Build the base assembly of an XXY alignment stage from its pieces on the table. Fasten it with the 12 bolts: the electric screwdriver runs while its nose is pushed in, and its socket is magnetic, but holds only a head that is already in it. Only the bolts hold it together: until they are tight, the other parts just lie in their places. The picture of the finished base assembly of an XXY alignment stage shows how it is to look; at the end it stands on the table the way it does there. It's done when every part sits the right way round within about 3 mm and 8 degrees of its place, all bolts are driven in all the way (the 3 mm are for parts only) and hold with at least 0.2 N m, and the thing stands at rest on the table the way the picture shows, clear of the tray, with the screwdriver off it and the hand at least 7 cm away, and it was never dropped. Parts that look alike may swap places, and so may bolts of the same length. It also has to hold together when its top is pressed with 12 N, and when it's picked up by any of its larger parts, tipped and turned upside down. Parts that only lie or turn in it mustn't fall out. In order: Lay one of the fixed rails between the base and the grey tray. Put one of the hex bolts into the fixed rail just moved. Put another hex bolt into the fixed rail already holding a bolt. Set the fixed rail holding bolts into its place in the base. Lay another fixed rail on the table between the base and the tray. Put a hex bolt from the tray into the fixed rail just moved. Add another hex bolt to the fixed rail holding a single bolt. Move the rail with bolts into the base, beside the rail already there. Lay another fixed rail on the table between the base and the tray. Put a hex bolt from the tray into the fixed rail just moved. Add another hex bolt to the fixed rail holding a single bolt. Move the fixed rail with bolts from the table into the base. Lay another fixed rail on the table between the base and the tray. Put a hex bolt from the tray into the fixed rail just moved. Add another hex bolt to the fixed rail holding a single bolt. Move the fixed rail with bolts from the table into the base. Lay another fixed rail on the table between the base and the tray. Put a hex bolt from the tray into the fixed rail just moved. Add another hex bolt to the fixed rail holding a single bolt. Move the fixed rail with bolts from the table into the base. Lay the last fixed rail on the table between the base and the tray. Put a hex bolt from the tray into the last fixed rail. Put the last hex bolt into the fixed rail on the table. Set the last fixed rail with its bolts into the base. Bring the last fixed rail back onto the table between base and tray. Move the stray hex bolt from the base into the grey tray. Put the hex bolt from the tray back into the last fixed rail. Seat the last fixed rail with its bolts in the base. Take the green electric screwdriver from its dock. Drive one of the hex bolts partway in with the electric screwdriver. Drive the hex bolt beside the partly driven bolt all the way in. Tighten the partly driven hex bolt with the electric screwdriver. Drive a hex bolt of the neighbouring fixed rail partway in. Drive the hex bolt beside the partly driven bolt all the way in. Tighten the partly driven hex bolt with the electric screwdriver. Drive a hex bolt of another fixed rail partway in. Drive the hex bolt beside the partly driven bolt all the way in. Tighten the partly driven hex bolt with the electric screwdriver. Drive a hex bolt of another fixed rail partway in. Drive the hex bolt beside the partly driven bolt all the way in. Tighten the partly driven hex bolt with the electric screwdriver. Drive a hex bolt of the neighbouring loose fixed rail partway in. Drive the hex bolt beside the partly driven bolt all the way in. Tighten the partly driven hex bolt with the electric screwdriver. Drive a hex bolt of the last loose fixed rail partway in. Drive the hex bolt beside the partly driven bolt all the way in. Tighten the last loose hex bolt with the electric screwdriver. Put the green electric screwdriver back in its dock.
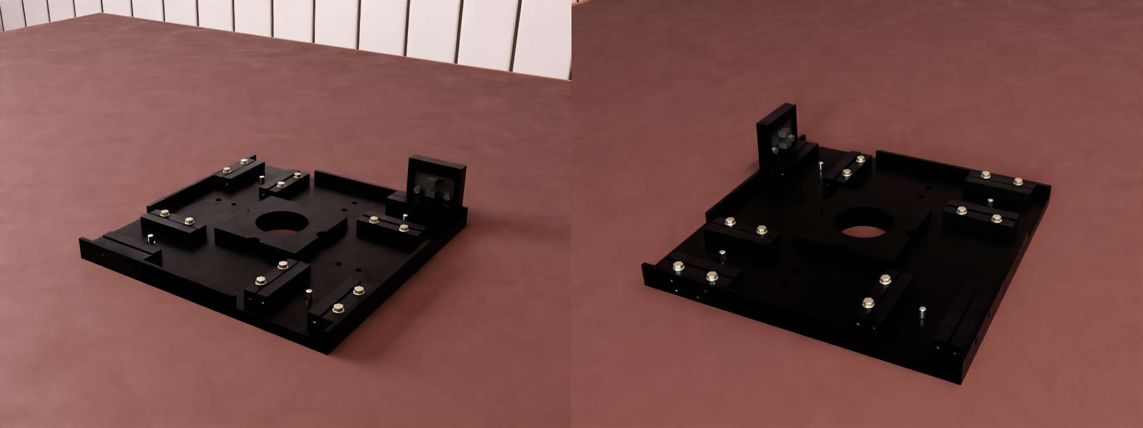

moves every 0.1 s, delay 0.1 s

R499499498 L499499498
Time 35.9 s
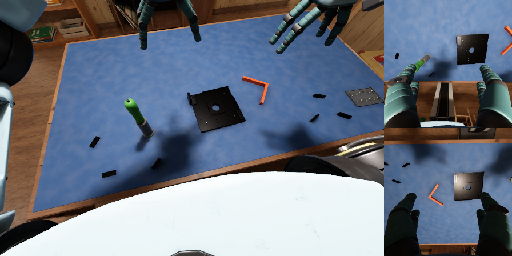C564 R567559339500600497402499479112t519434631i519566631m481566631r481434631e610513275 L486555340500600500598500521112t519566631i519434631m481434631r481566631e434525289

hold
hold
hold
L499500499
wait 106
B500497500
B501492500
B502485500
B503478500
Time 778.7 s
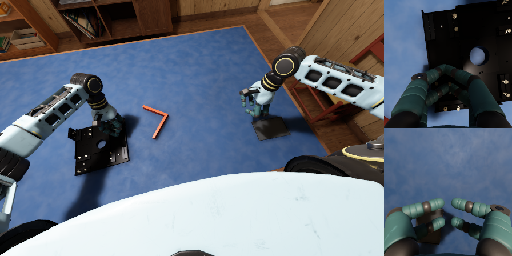C564 R555631336478597493468500595010t519487609i519513609m481513609r481487609e618565282 L417650320506594467401501485000t519499628i519494633m481497624r481506625e394584266

Lm500505499
Lt500491495i500525484m500506498
Lr500493497
L499501499t500489495i500527484
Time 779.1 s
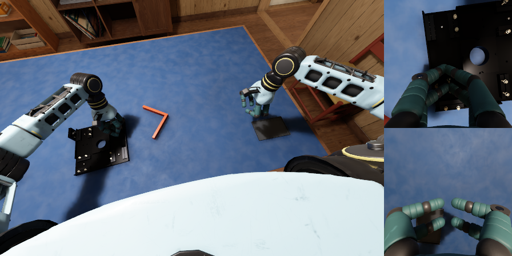C564 R555631336478597493468500595010t519487609i519513609m481513609r481487609e618566283 L417650320506594467401501485000t519499628i519494633m481497625r481505625e394584266

Lt500491495i500525485
Lt500489495i500527485m500506498r500494498
Lt500491495i500525485
Lt500491495i500525484m500507497r500493497
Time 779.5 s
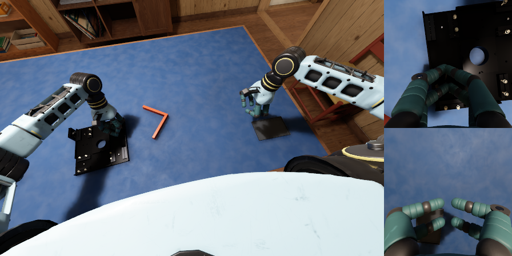C564 R555631336478597493468500595010t519487609i519513609m481513609r481487609e618566283 L417649320506594467401501485000t519499628i519493633m481496625r481505625e394584266

Lt500489494i500528483
Li500527484
hold
Lt500491495i500526484
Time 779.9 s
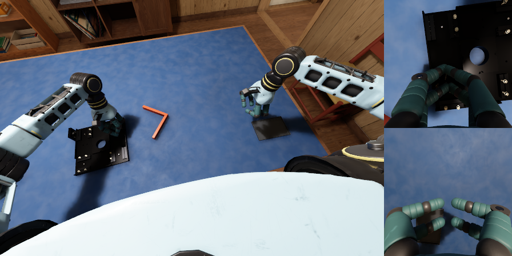C564 R555631336478597493468500595010t519487609i519513609m481513609r481487609e618566283 L417649320506594467401501485000t519499628i519493633m481497625r481505626e394584266

hold
hold
Lt500489495i500528484
Lt500491495i500525484
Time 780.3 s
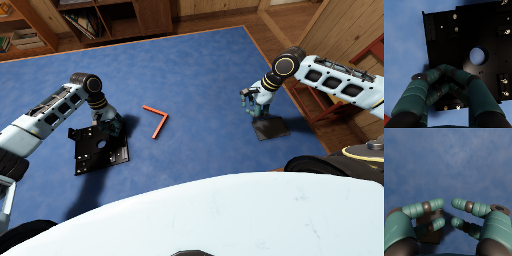C564 R555631336478597493468500595010t519487609i519513609m481513609r481487609e618566283 L417649320506594467401501485000t519499628i519493633m481497625r481505626e394584266

Li500526484
hold
hold
Lt500490495i500527484
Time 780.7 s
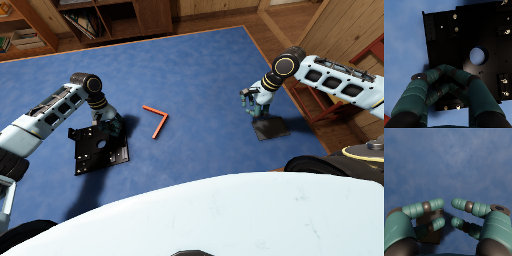C564 R555631336478597493468500595010t519487609i519513609m481513609r481487609e618566283 L417649320506594467401501485000t519499628i519493632m481497625r481505626e394584266

Lt500491495i500526484
Li500525485
hold
Lt500489495i500528484
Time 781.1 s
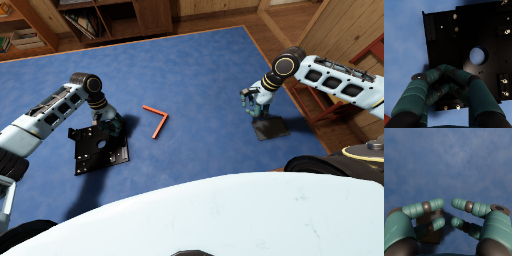C564 R555631336478597493468500595010t519487609i519513609m481513609r481487609e618566283 L417649320506594467401501485000t519499628i519493632m481497625r481505626e394584266

hold
hold
Lt500491495i500526484
hold
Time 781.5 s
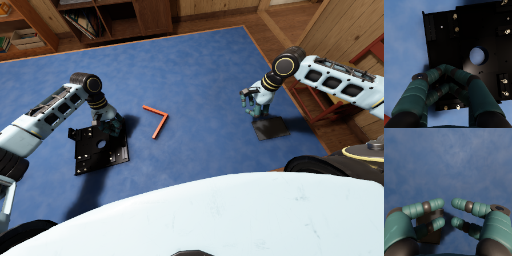C564 R555631336478597493468500595010t519487609i519513609m481513609r481487609e618566283 L417649320506594467401501485000t519499629i519493633m481497625r481505626e394584266

hold
Lt500489495i500527484
Lt500490495i500526484
Lt500491495
